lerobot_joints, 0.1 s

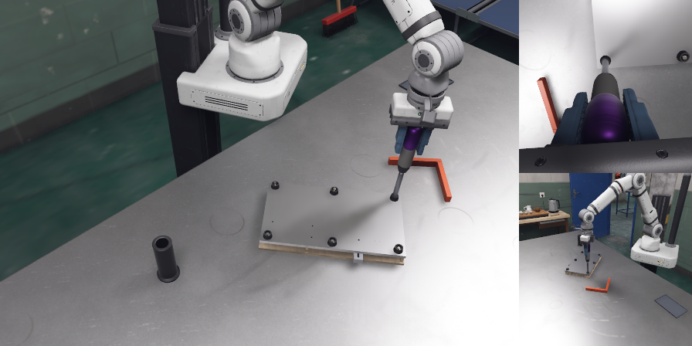R joints 35 29 97 -1 55 44, 506 -311 950, -1 -1 -100, -98 -21 1, 34. Torso joints 455. Base. Camera 449 -1152 1651, -22 67 -71, 95 31 0
{"j1.pos": 34.5, "j2.pos": 28.5, "j3.pos": 97.3, "j4.pos": -0.7, "j5.pos": 54.8, "j6.pos": 43.9, "grip.pos": 31, "t1.pos": 454.9, "forward.pos": 0.0, "left.pos": 0.0, "turn_left.pos": 0.0}

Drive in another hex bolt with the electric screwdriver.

{"j1.pos": 34.5, "j2.pos": 28.9, "j3.pos": 97.6, "j4.pos": -0.7, "j5.pos": 54.1, "j6.pos": 43.9, "grip.pos": 0, "t1.pos": 454.5, "forward.pos": -0.1, "left.pos": 0.0, "turn_left.pos": 0.0}
